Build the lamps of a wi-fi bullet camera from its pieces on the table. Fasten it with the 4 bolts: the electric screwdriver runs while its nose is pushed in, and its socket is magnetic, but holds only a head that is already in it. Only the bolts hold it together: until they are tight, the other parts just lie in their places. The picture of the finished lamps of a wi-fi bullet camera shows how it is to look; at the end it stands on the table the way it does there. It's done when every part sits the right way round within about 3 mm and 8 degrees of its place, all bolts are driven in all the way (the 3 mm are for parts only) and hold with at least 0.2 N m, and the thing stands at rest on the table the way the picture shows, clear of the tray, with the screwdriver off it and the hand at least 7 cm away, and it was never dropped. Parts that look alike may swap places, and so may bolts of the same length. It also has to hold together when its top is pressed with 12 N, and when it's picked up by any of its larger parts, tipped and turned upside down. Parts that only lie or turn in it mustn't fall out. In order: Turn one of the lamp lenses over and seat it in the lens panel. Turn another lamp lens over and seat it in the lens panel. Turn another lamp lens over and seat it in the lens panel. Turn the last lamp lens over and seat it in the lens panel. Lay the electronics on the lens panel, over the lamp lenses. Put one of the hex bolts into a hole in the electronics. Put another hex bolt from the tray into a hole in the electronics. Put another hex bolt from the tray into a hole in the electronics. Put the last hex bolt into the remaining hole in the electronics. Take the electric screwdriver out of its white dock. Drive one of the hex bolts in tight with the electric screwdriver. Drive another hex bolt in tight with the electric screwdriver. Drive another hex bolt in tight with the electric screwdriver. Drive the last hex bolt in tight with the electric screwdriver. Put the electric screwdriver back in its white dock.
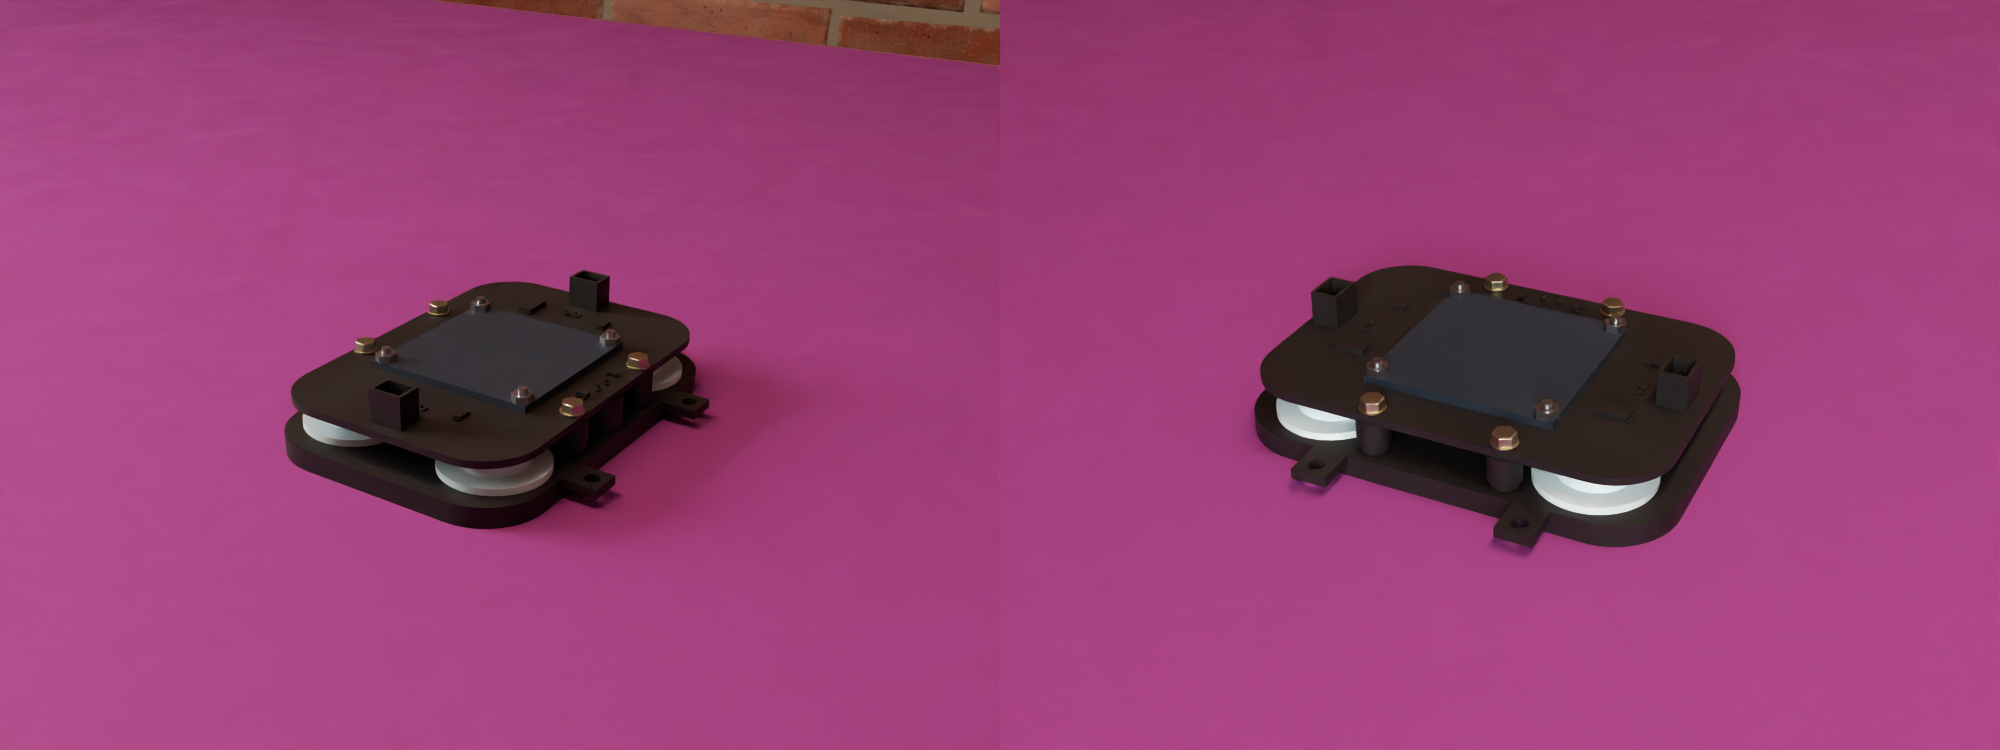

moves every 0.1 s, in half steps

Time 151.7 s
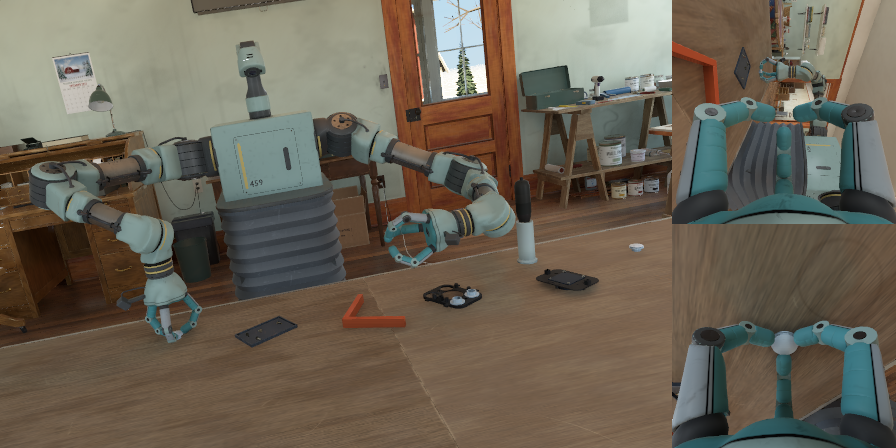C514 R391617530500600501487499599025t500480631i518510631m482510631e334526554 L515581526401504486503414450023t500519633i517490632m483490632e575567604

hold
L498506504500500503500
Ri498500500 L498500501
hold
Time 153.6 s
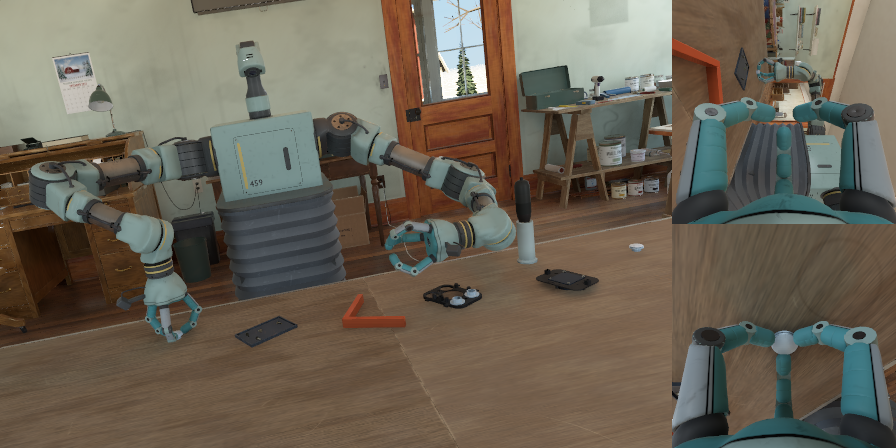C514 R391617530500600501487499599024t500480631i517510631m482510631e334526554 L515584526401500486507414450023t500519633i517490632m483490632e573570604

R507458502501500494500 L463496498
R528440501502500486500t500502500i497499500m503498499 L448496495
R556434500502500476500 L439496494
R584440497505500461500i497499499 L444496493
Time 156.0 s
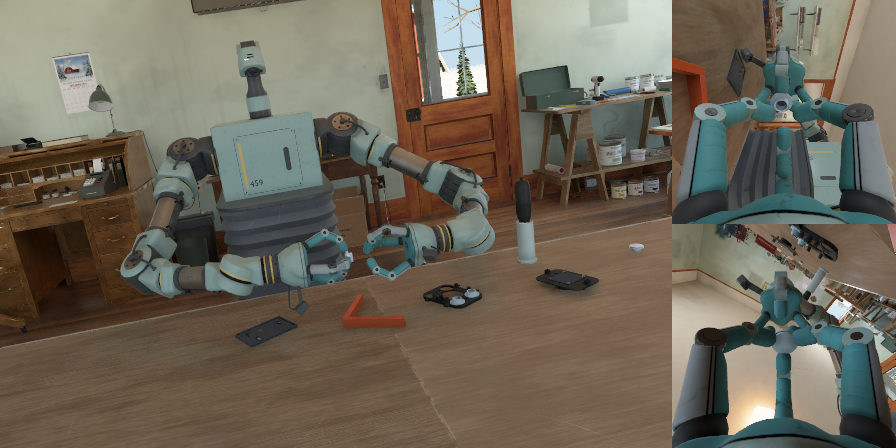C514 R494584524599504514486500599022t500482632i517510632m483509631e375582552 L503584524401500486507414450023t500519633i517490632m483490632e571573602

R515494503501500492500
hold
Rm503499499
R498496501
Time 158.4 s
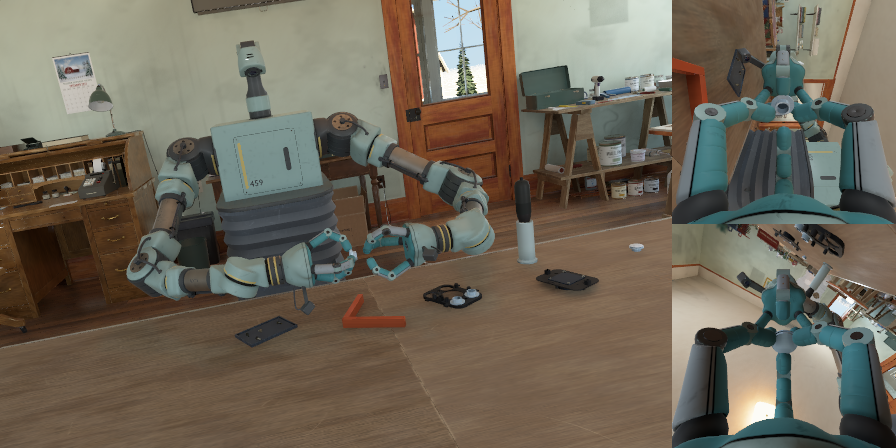C514 R496584524599500514486500599022t500482632i517510632m484509632e378584553 L503584524401500486507414450023t500519633i517490632m483490632e571573602

hold
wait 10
Ri497497498
hold
hold
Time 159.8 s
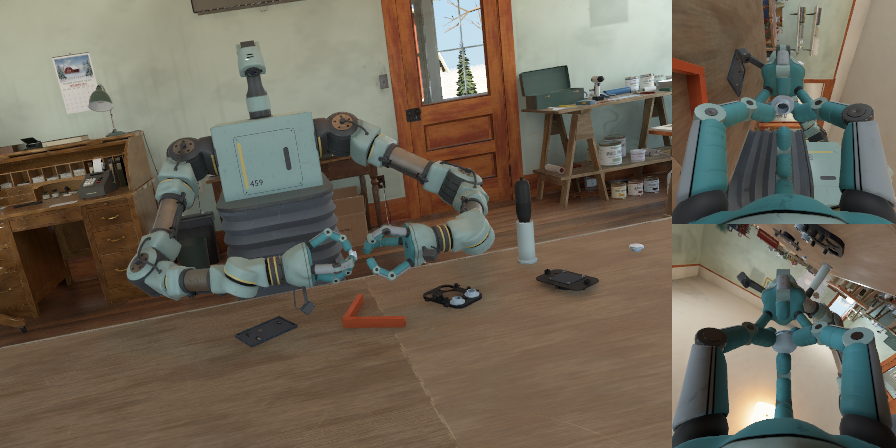C514 R496584524599500514486500599022t500482632i517509632m484509632e378584553 L503584524401500486507414450023t500519633i517490632m483490632e571573602

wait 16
L494496502
L486498501499502498500e500498490
L476498501
L471498502
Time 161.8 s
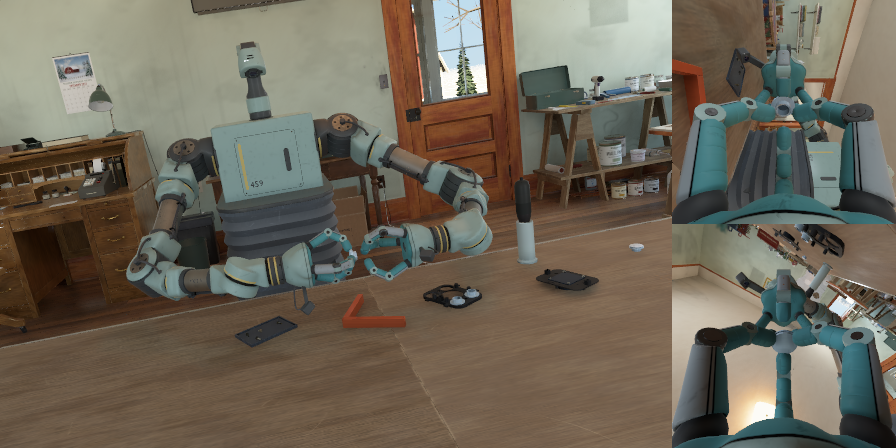C514 R496584524599500514486500599022t500482632i517509632m484509632e378585552 L501584524401501487506413450023t500519633i517490632m483490632e571572601

L473498501
L473498501
L477498500
L483496501
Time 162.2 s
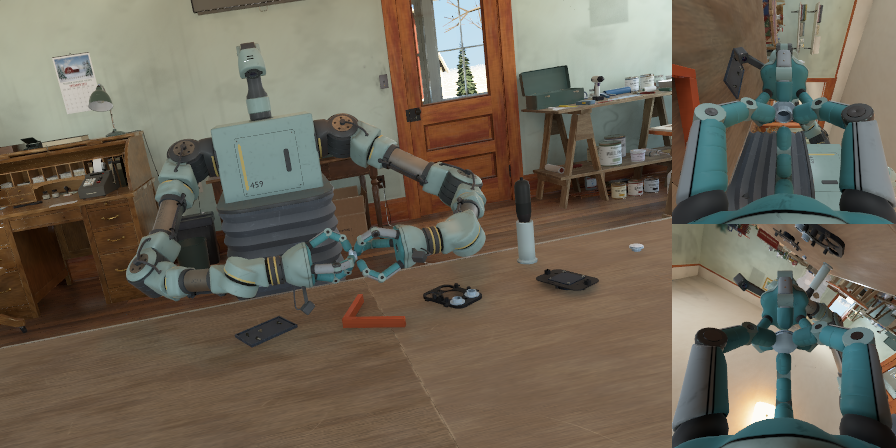C514 R496584524599500514486500599022t500482632i517509632m484509632e378585552 L497584524401501487506413450023t500519633i517490632m483490632e570573601

hold
hold
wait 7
Ri496498498
hold
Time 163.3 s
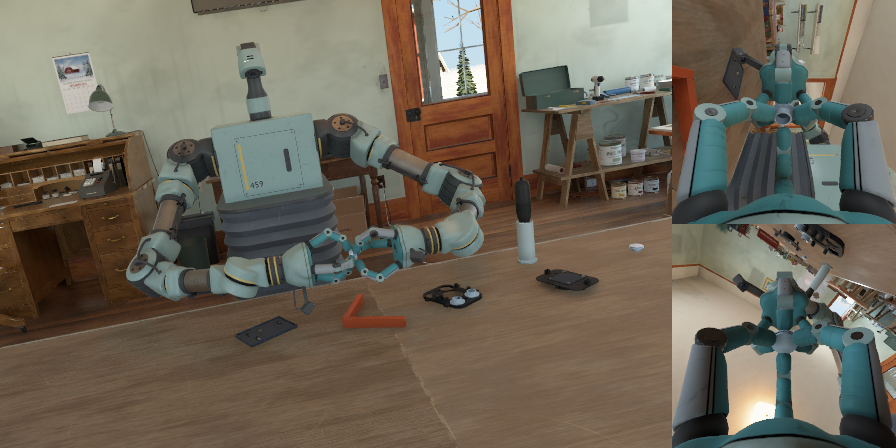C514 R496584524599500514486500599022t500482632i517509632m484509632e378585552 L497584524401501487506413450023t500519633i517490632m483490632e570573600

hold
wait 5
L497498500500498500500
hold
L494498499
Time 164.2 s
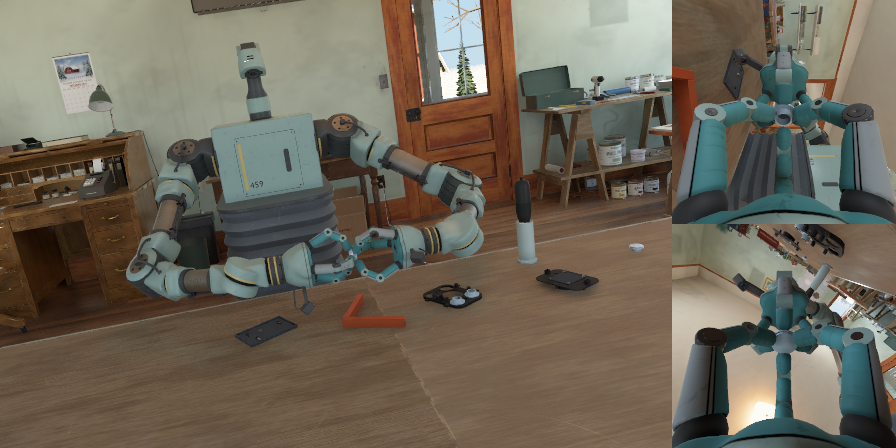C514 R496584524599500514486500599022t500482632i517510632m483509632e378585552 L497584524401501486506414450023t500519633i517490632m483490632e570573600

L493498501
hold
hold
hold
Lt500495500i496502500m504502500
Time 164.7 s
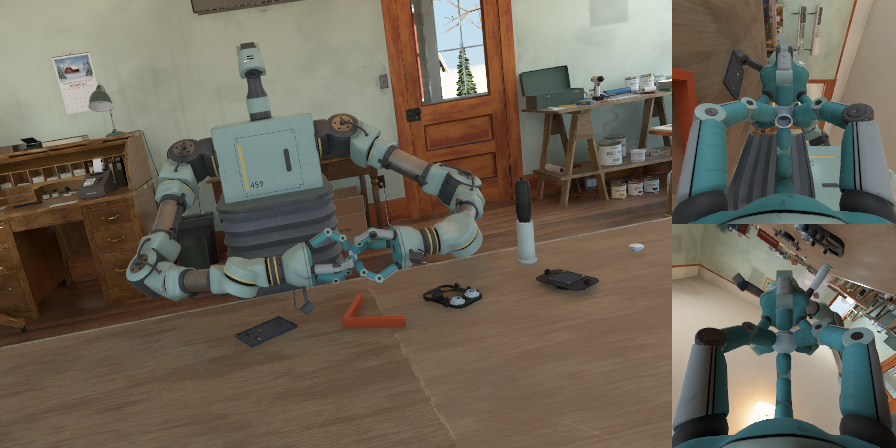C514 R496584524599500514486500599022t500482632i517510632m483509632e378585552 L496584524401501486506414450023t500519633i517490632m483490632e570574600

hold
Li496502500m504502500
Ri497497498 Lt500500499i499501499m501501499
Li499501498
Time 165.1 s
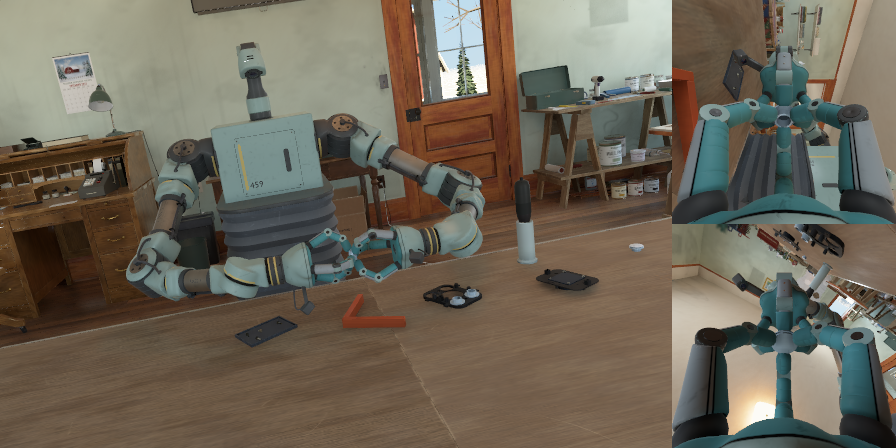C514 R496584524599500514486500599022t500482632i517510632m484509632e378585552 L496584524401501486506414450017t500517633i515492633m486492633e570574600

L494498502
L493496501t500499499
hold
Li499500500
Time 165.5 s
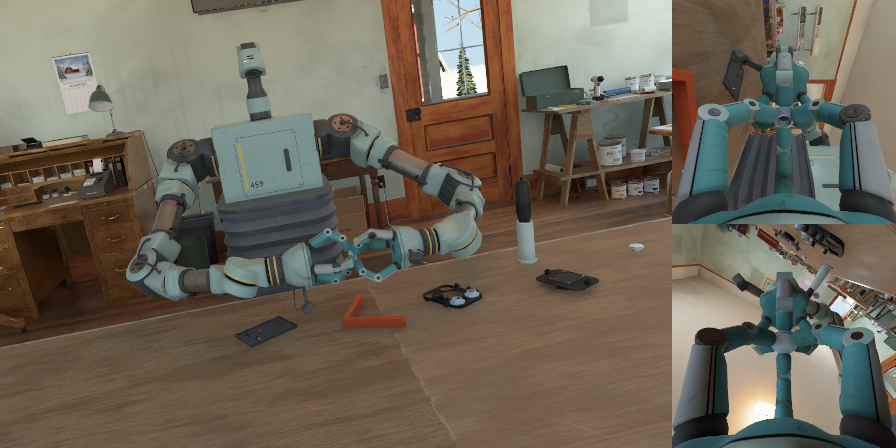C514 R496584524599500514486500599022t500482632i517509632m484509632e378585552 L496584524401501486506414450017t500517632i515492632m486492632e569574600

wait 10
Li500501500
hold
hold
L494498502
hold
hold
Ri496498498
L494496502
hold
hold
hold
hold
Lm501501499
hold
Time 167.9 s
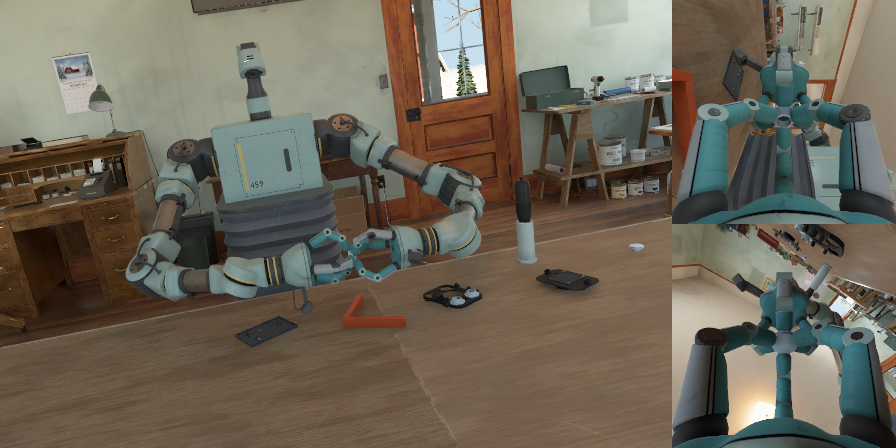C514 R496584524599500514486500599022t500482632i517510632m483509632e377585552 L495584524401501486506414450017t500517632i515492632m486492632e569574600

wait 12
Rt500501500i498499499m502499499
Rt500501500i499500500m501500500
Rt500499500i501501500m499501500
Rt500497500i502501500m498501500
Rt500496500i504502500m496502500
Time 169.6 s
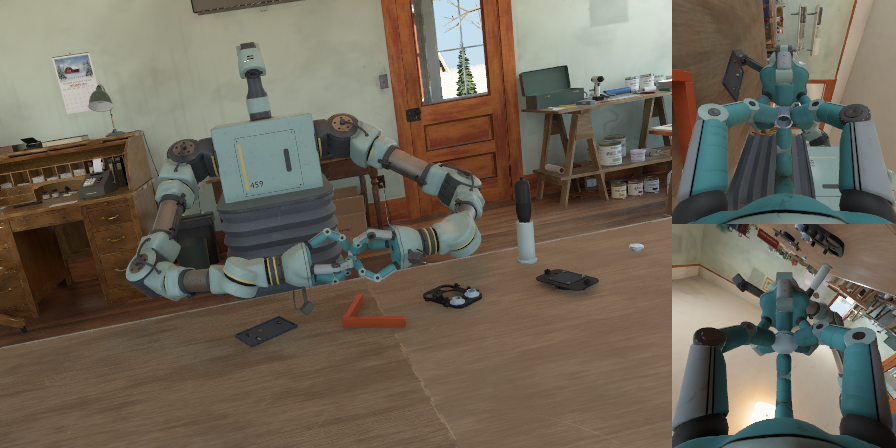C514 R496584524599500514486500599025t500480632i518510632m482510631e377585552 L495584524401501486506414450017t500517632i515492632m486492631e569574600

Rt500492501i506503500m494503500
Rt500489501i509505501m491505501
Ri506504501m493504501 Li499501499
Rt500496500m496502500
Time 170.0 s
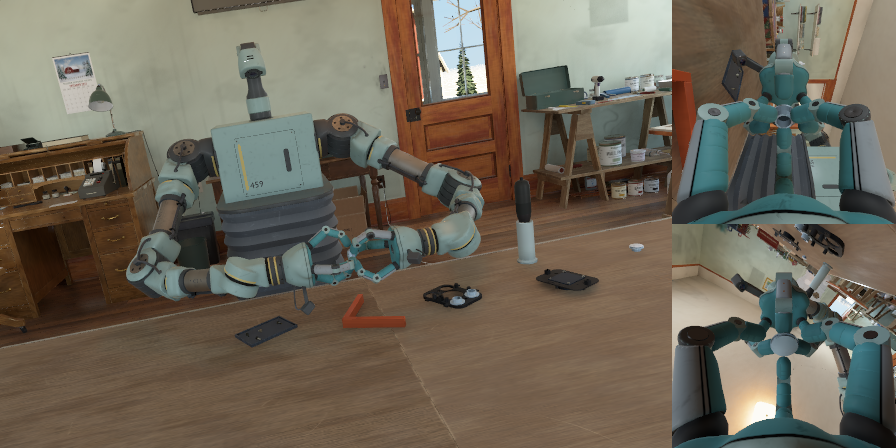C514 R496584524599500514486500599044t500469633i526515633m474515632e378585552 L495584524401501486506413450017t500517632i515492632m486492631e569574600

Ri501500500m499501500
R493496501t500501500 L505498503500500497500
R480498500 L522496506503500495500
R463496498t500505500i494497500m505497500 L542498508509498488500
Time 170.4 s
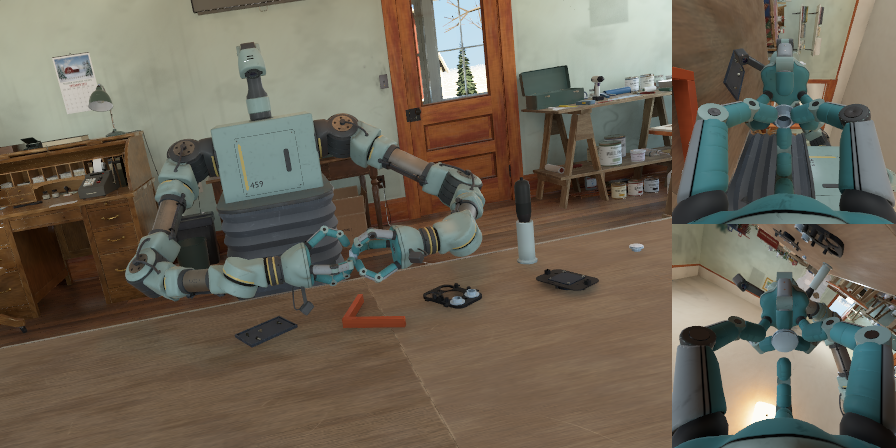C514 R495584524599500514486500599044t500470633i526515633m474515632e377585552 L497584524401502486505414450017t500517632i515492632m486492631e570573600

R442496494t500510500i491495500m509495500 L558502516518496481500
R427494491t500506500i494497500 L566508522527494469500
R419494490t500504500i495498500m504498500 L564512526536492459500
R423496492t500502500i497499500m503499500 L561514526543490451500
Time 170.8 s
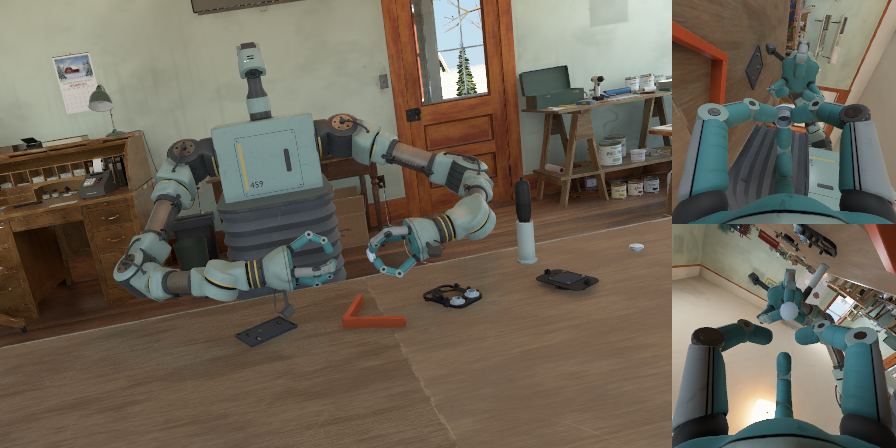C514 R485584522599500514486500599028t500478633i519511633m482511632e370584554 L507586527403520485494422438017t500517632i515492632m486492631e576566604

R437494494 L559518527547488446500
R455494495t500498500i499499500m500499500 L559520527545486444500
R473496498t500501499i496497498m503498499 L561520529545484444500
Rt500503498i494496497m506496497 L561518529544480443500
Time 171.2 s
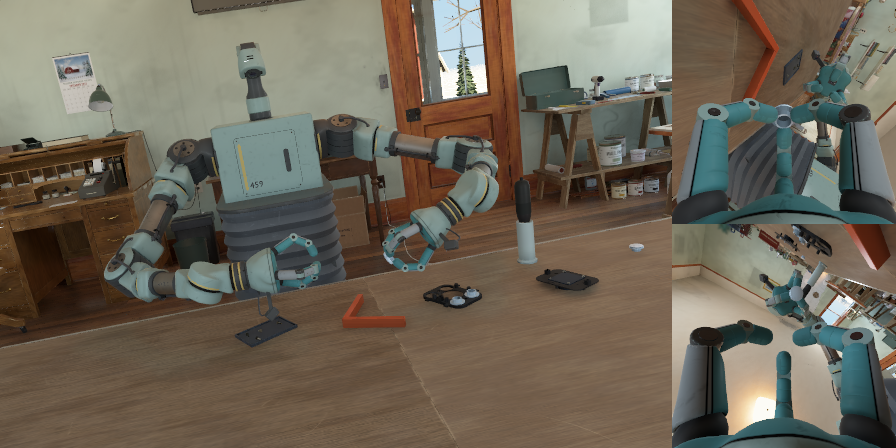C514 R478583521599500514486500599023t500478632i516509632m484509632e363584555 L516590531414550487479443420017t500517632i515492632m486492631e581554607

L559518527541476442500
Rt500501501i502501501m498501501 L558520526540472441500
R498496501 L557520527538470442500
L557520527537468440500
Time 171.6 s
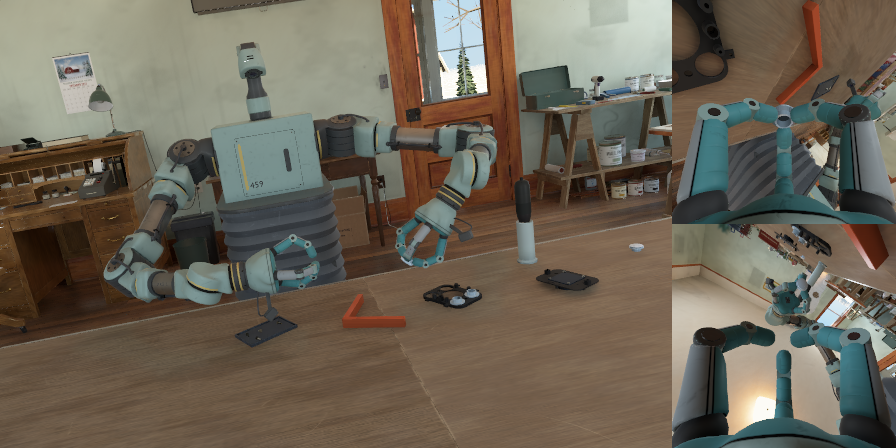C514 R478583521599500514486500599021t500480632i515509632m484509632e363584556 L526595535436576490478469408017t500517632i515492632m486492631e584545608

Rm498501501 L557520527533466441500m500500501
L557522527530464441500
L557524527524462440500
L554526527523462439500i498501500m501501499
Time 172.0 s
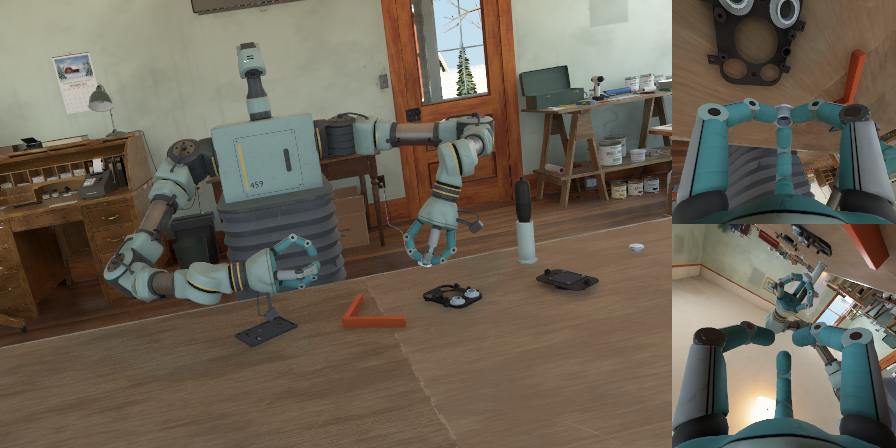C514 R478583521599500514486500599023t500480633i516509632m483510632e363584556 L536599539464593494490489401018t500517632i515492632m485492633e584540608

L550526525522460440500m502501499
L543530522520462444500
L538536519514470453500
L531542517511478466500
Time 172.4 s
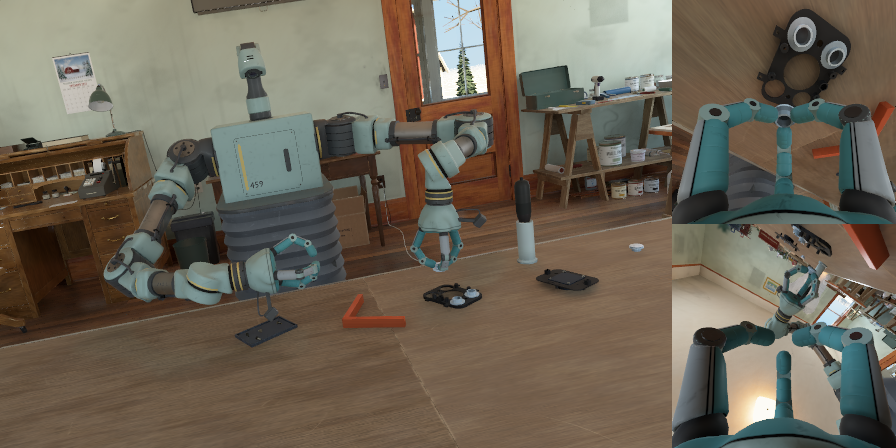C514 R478583521599500514486500599023t500480633i516509632m483510632e363584556 L544605542493600499507499400017t500517632i514492632m486492632e583538604

L519546511506488478500e490506480
L509542505
L502528503501498494500
hold
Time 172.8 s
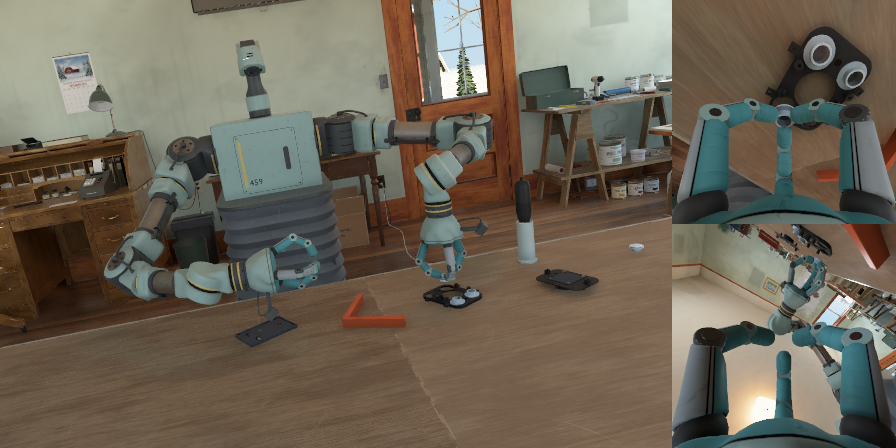C514 R478583521599500514486500599023t500480633i516509632m483509632e364583556 L546611543500600501512501401017t500517632i514492632m486492632e582539602

hold
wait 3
Lm501501499
hold
Li498501499
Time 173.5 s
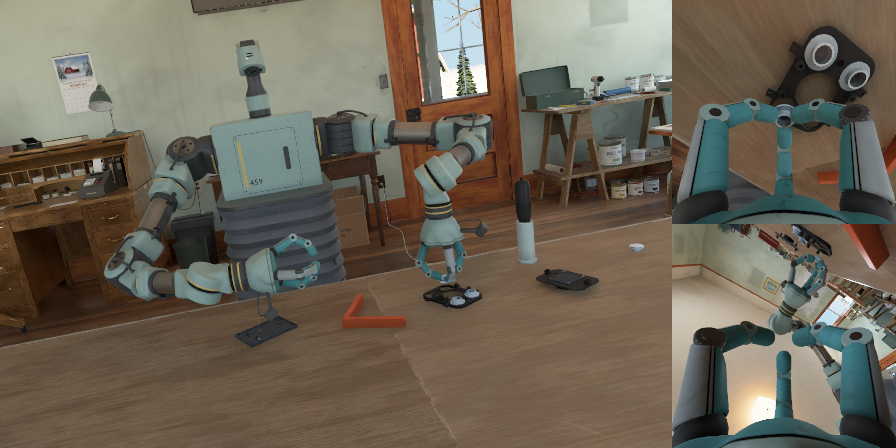C514 R478583521599500514486500599023t500480633i516509632m483509632e364583556 L546611543500600501511501401017t500517632i514492632m486492632e582539602

L498498501
Lt500499500
hold
hold
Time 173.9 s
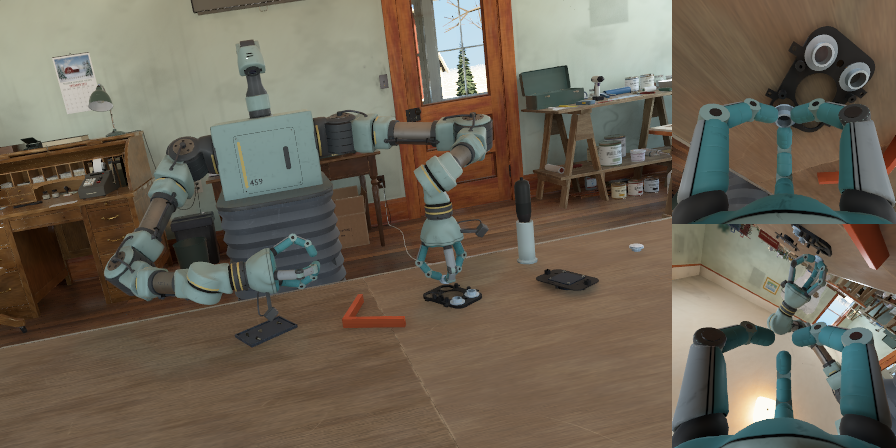C514 R478583521599500514486500599023t500480633i516509632m483509632e364583556 L546612543500600501511501401017t500517632i514492632m485492632e582539602

hold
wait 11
L497500502
L497510502
L495520504
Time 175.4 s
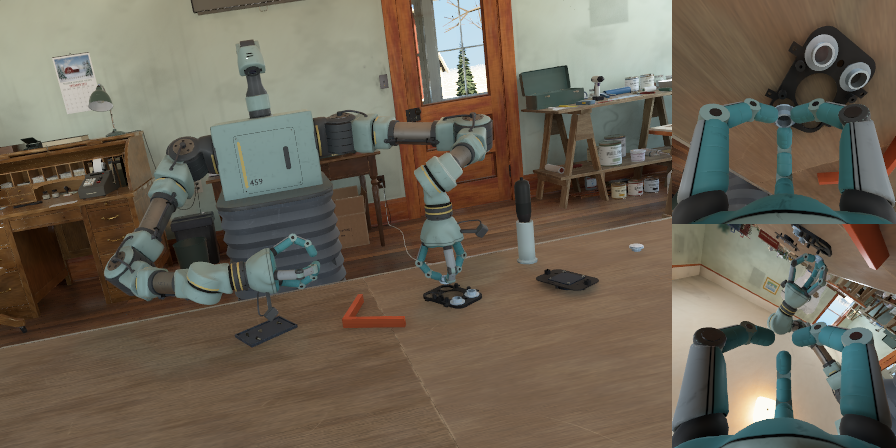C514 R478583521599500514486500599023t500480633i516509632m483510632e364583556 L546612543500600501511501401017t500517633i514492632m485492632e582539602

L495522504
L497520502
L498516501
L498512501
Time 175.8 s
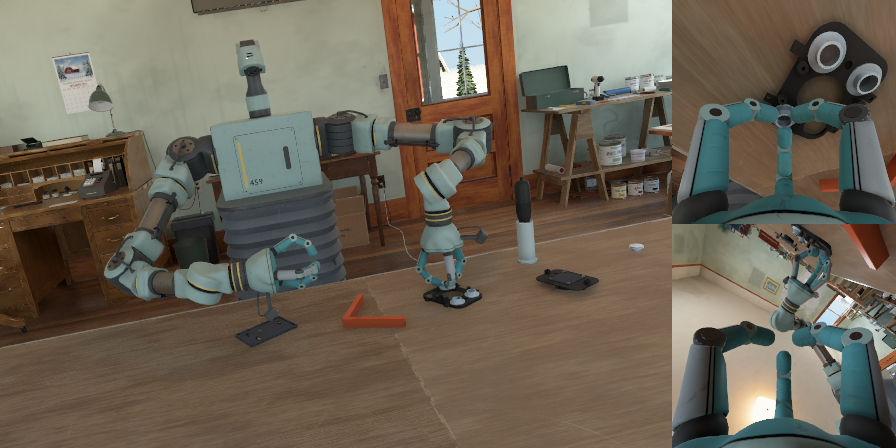C514 R478583521599500514486500599023t500480633i516509632m483509632e364583556 L546616543500600501511501401017t500517633i514492632m485492632e581541602

hold
hold
Lt500498499m502501499
Lm501500500
Lt500502500i502499500m499499500
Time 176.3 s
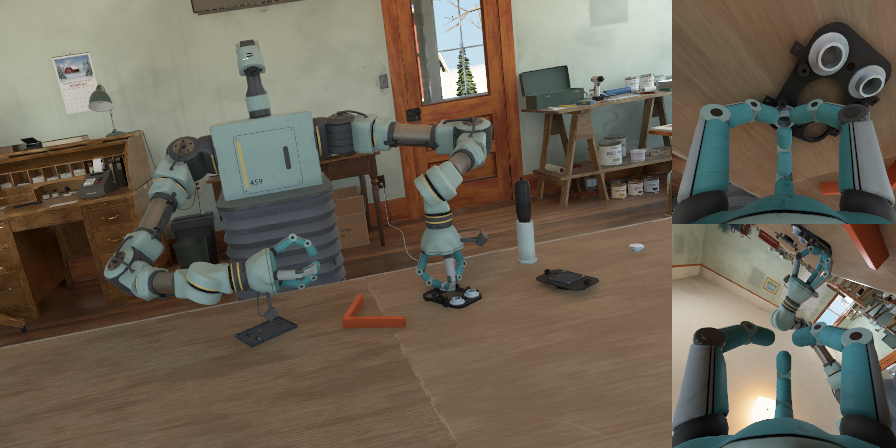C514 R478583521599500514486500599023t500480633i516509632m483509632e364583556 L546617543500600501511501401015t500516632i513493632m486493631e581542602

Lt500506501i505497501m495497501
Lt500508501i507496501m493496501
Lt500507501i507496501
Lt500506501i506496501m496497501
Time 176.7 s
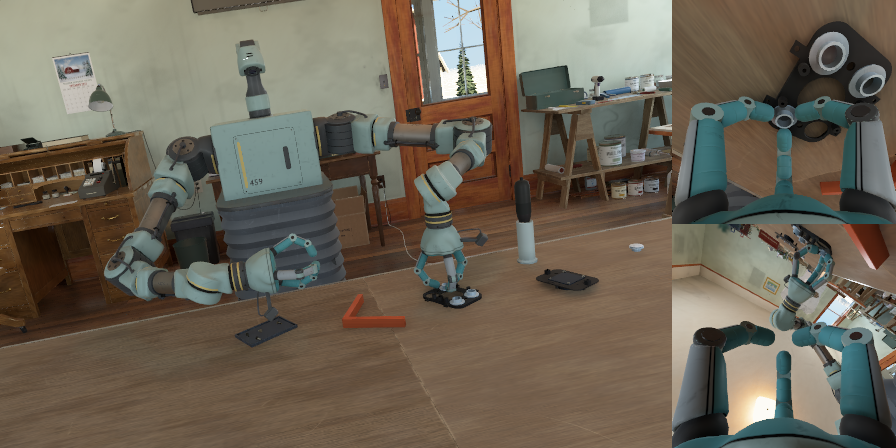C514 R478583521599500514486500599023t500480633i516509632m483510632e364583556 L546617543500600501511501401029t500523632i519489632m480489632e581542602

Lt500503501
Lt500500501i500499500
Lt500499500i499500500
hold
hold
hold
Lm500501500
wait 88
R486498501 L498486501
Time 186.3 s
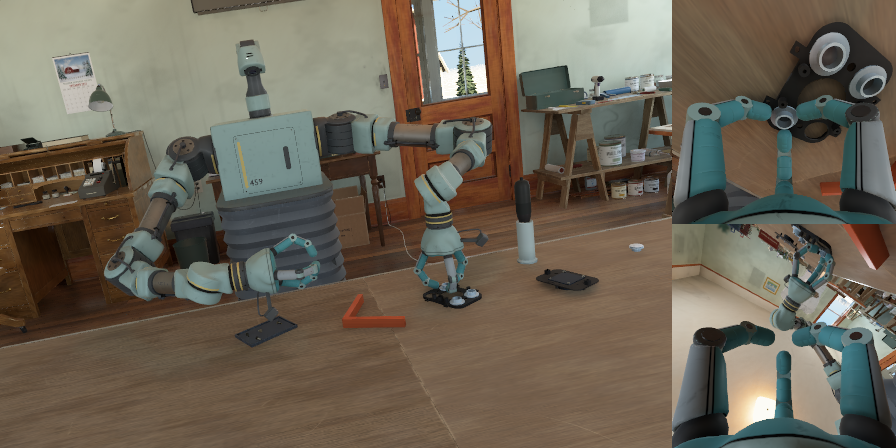C514 R478583521599500514486500599023t500480633i516509632m483509632e364583556 L546617543500600501511501401031t500524633i520488632m479489633e581542602

R466498499 L497470502500502500500t500501500i501500500m499499500
R437498494 L490448500500510500500t500506500i505497500m495496500
R409496490 L479428496500520500500
R383496487 L463412488500536500500
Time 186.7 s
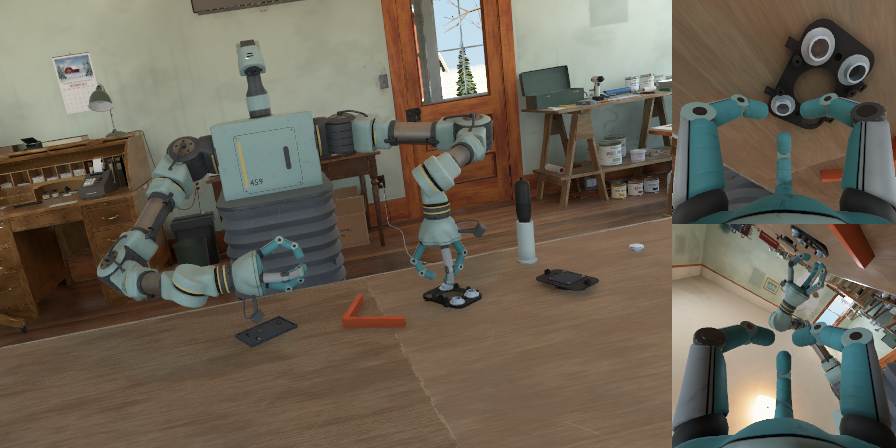C514 R469583520599500514486500599023t500480633i516509632m483509632e358582558 L545610543500600501506501400041t500529633i524486632m475485633e582539602

R369492485 L450402478500550500500i502499500m498499500
R362490483 L439396474500560500500
R361492482 L434394471500566500500
R361494482 L429390471500568500500
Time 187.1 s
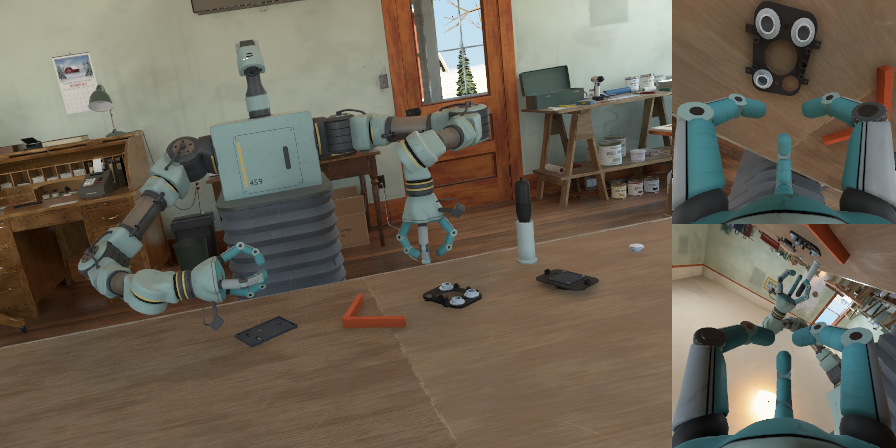C514 R450583518599500514486500599023t500480633i516509632m483509632e346579563 L537596539500600501479501402043t500530633i526485633m474485633e579532595

R361494482 L431388473500570500500
R362494483 L432386475500570500500
R362494483 L433388476500568500500
R366494485 L437396478500564500500
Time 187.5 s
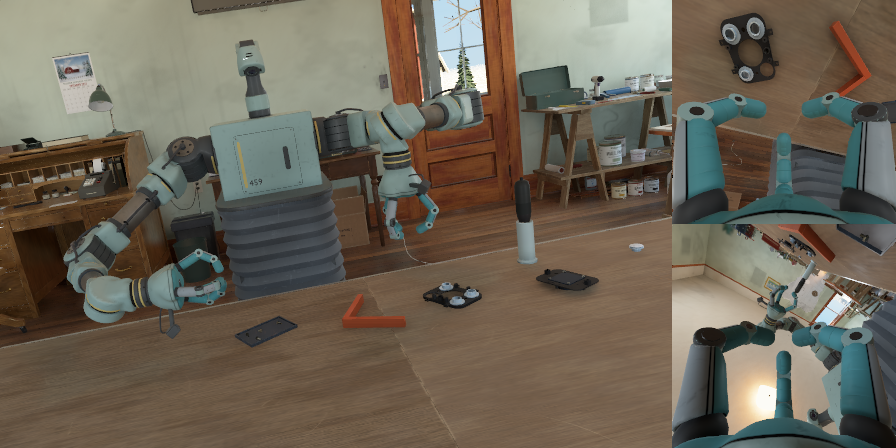C514 R429582515599500514486500599023t500480633i516509632m483509632e336574568 L527579535500600501445501416043t500530633i526485633m474485633e573521587

R374494485 L443408479500556500500
R393494487 L454424483500546500500
R416492490 L465442487500534500500
R445494495 L478460494500522500500
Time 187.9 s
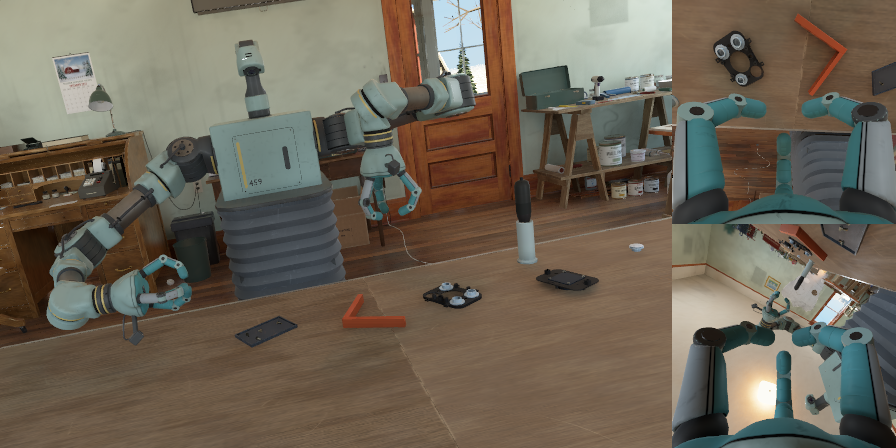C514 R410582512599500514486499599023t500480633i516509632m483509632e330570570 L518566531501600501424501436043t500530633i526485633m474485633e568512582

R470494498
L496490501
L500496500498502501500
hold
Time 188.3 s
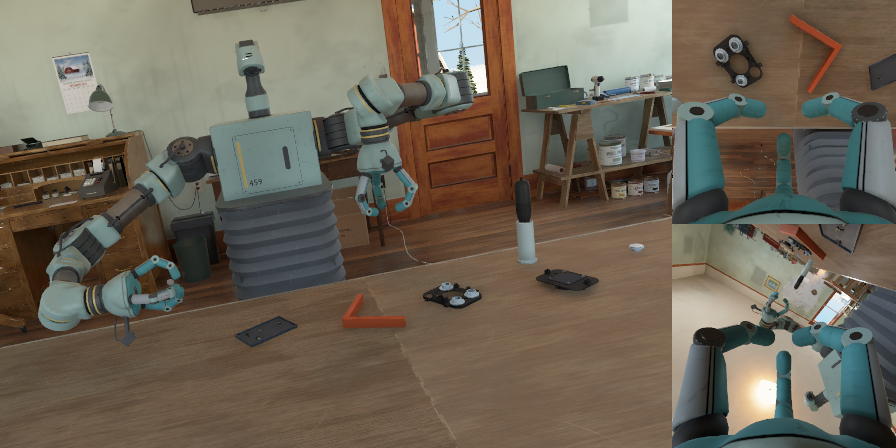C514 R407581512599500514486499599023t500480633i516509632m483509632e330569570 L517564531501600500421501438043t500530633i526485633m474485633e566511581

L501498502
hold
hold
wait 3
B500504500
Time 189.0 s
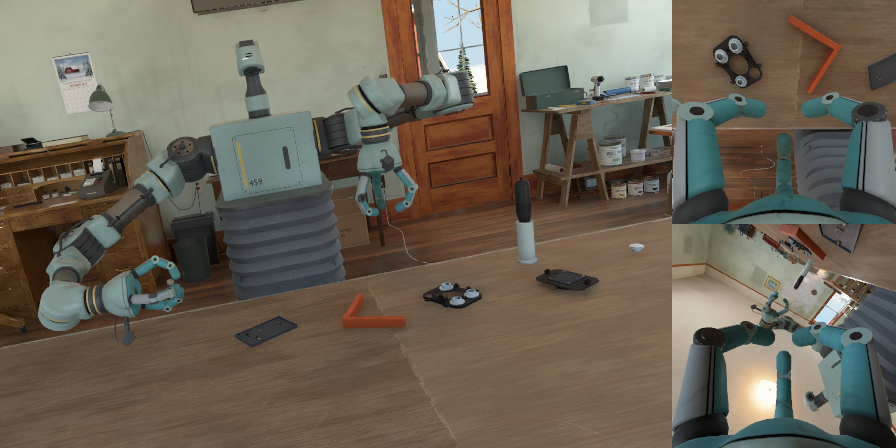C514 R407581512599500514486500599023t500480633i516509632m483509632e330569570 L517564531500600500421500439043t500530633i526485633m474485633e567511581

B500511500
B500520500
B500528500
B500536500
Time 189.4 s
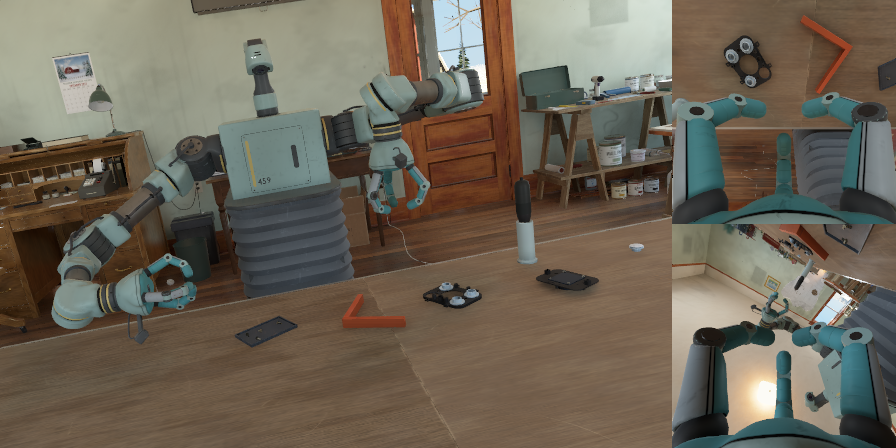C514 R416582513599500514486499599023t500480633i516509632m483509632e336569571 L525564532500600500421500438043t500530633i526485633m474485633e574511582

B501542500
B501549500
B501555500
B500561500
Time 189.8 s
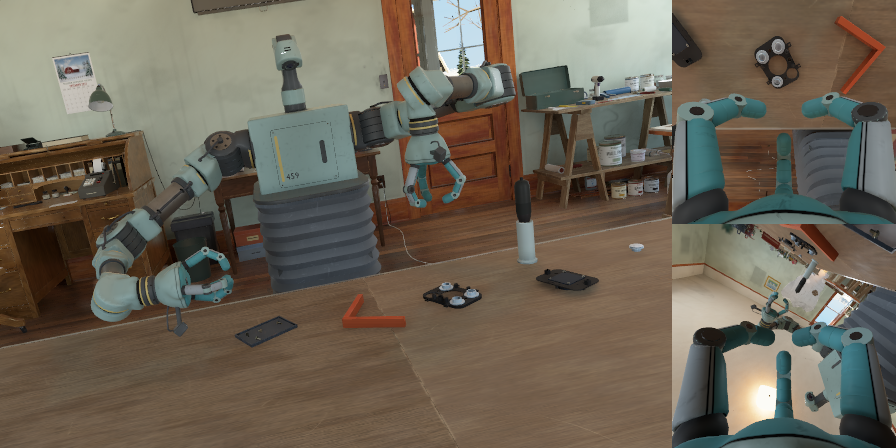C514 R436582515599500514486499599023t500480633i516509632m483509632e355569574 L545564534500600500421500439043t500530633i526485633m474485633e592511584

B501565500
B501569500
B501573500
B500575500
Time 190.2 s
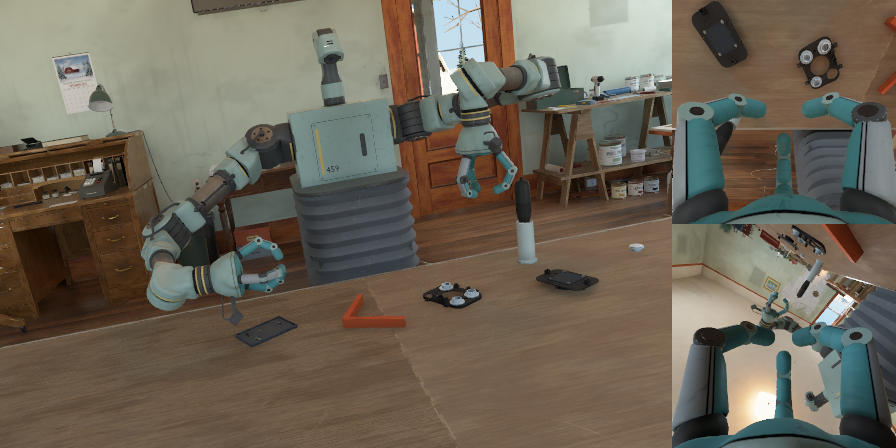C514 R464582519599500514486499599023t500480633i516509632m483509632e383569577 L574564538500600500421500439043t500530633i526485633m474485633e620511588

B501577500
B501578500
B501578500
B501576500
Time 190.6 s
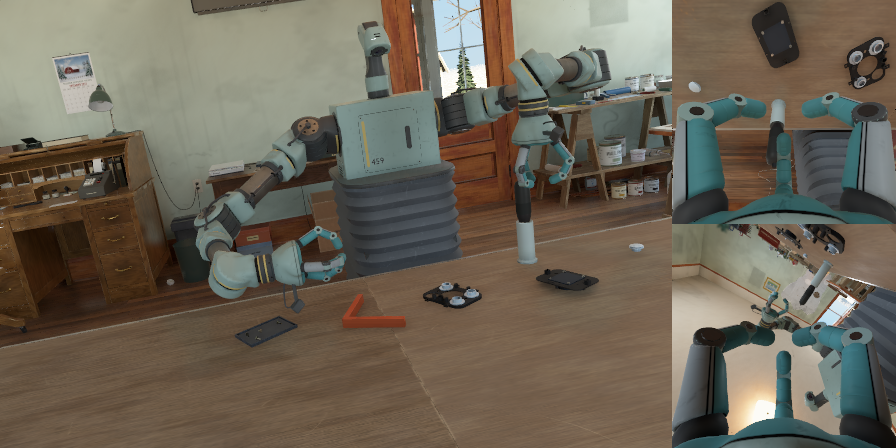C514 R495581523599500514486499599023t500480633i516509632m483509632e414569581 L605564542500600500421500439043t500530633i526485633m474485633e651511592

B501574500
B501572500
B500568500
B500564500
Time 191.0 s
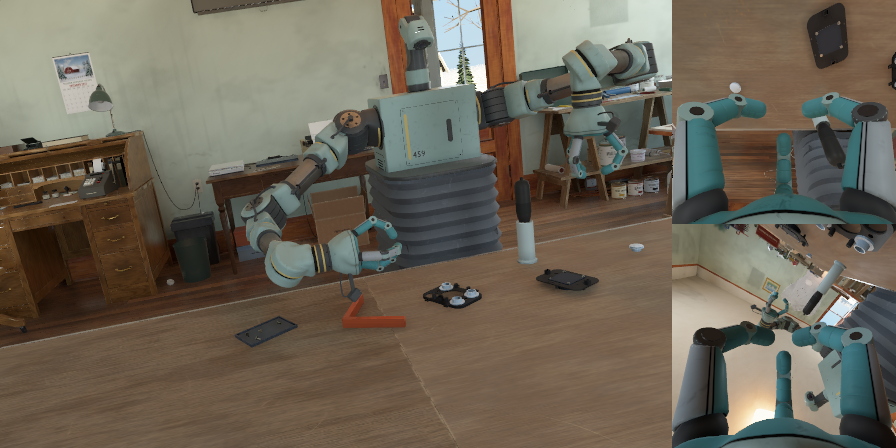C514 R524581527599500514486499599023t500480633i516509632m483509632e443569585 L634565546500600500421500439043t500530633i526485633m474485633e680511595

B500559500
B501553499
B501547500
B501540500
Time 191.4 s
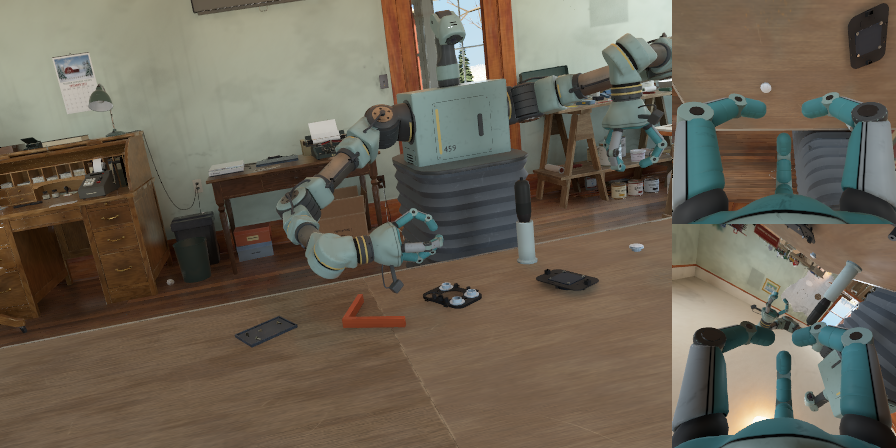C514 R545581530599500514486499599023t500480633i516509632m483509632e465569588 L655564549500600500421500439043t500530633i526485633m474485633e702511598

B500533500
B500525500
B500517500
B501509500
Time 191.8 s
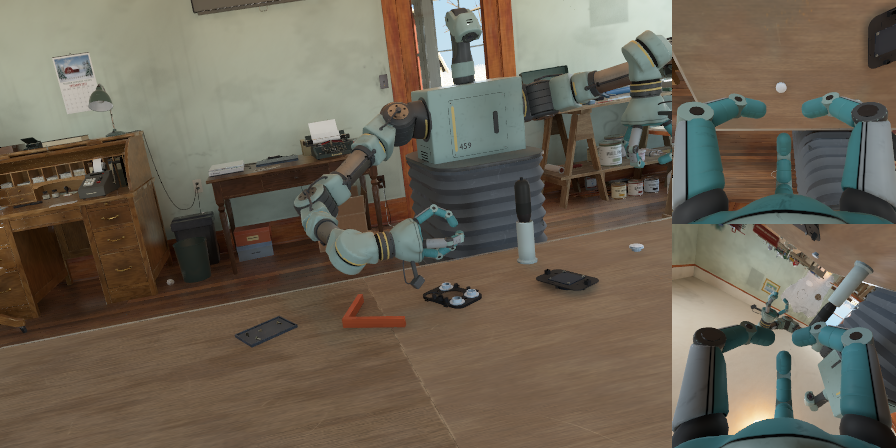C514 R554581531599500514486500599023t500480633i516509632m483509632e476569589 L664564550500600500421500439043t500530633i526485633m474485633e712511600

hold
hold
hold
hold
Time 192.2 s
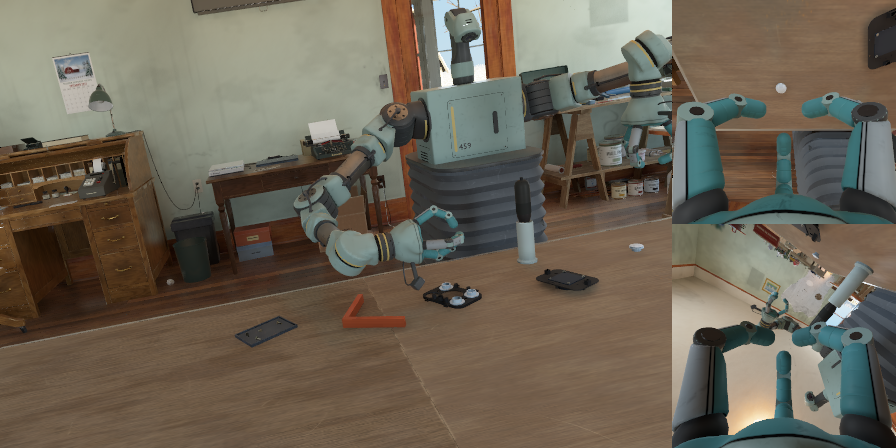C514 R554582531599500514486499599023t500480633i516509632m483509632e476569589 L663564549500600500421500439043t500530633i526485633m474485633e713511599

hold
hold
hold
hold
hold
